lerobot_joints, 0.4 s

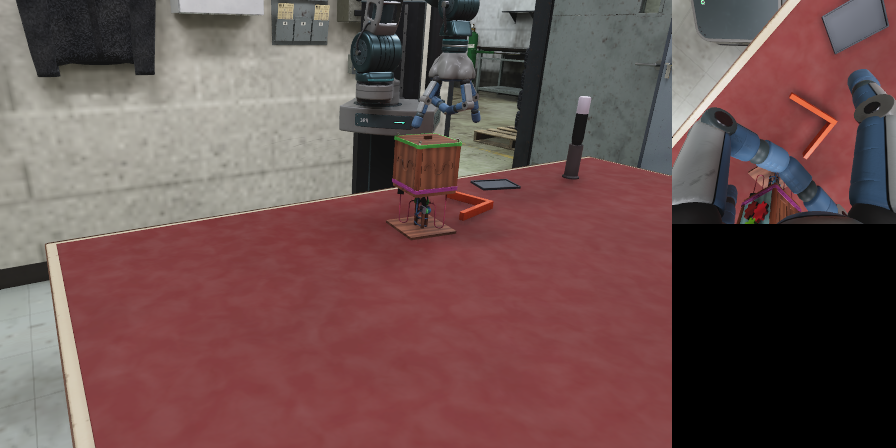R joints -7 -41 5 121 0 54 1, 433 252 962, 0 0 -100, 69 72 0, 0, tips 0 -7 126, 97 0 156, 0 7 126, -98 0 156. Torso joints 595. Base. Camera 1744 328 1169, -90 -25 -36, -27 96 2
{"j1.pos": -7.0, "j2.pos": -40.9, "j3.pos": 5.0, "j4.pos": 121.5, "j5.pos": 0.0, "j6.pos": 53.6, "j7.pos": 1.2, "grip.pos": 0, "thumb_x.pos": 0.0, "thumb_y.pos": -7.0, "thumb_z.pos": 126.4, "index_x.pos": 96.9, "index_y.pos": 0.0, "index_z.pos": 155.8, "middle_x.pos": 0.0, "middle_y.pos": 6.5, "middle_z.pos": 126.4, "ring_x.pos": -97.7, "ring_y.pos": 0.0, "ring_z.pos": 156.0, "t1.pos": 595.4, "forward.pos": 0.0, "left.pos": 0.0, "turn_left.pos": 0.0}

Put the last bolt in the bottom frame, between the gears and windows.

{"j1.pos": -4.4, "j2.pos": -31.9, "j3.pos": 14.5, "j4.pos": 105.2, "j5.pos": 0.4, "j6.pos": 60.5, "j7.pos": -3.5, "grip.pos": 0, "thumb_x.pos": 0.0, "thumb_y.pos": -5.3, "thumb_z.pos": 125.0, "index_x.pos": 97.0, "index_y.pos": 0.0, "index_z.pos": 155.8, "middle_x.pos": 0.0, "middle_y.pos": 3.9, "middle_z.pos": 124.1, "ring_x.pos": -97.9, "ring_y.pos": 0.0, "ring_z.pos": 155.4, "t1.pos": 595.4, "forward.pos": -0.2, "left.pos": 0.0, "turn_left.pos": 0.0}
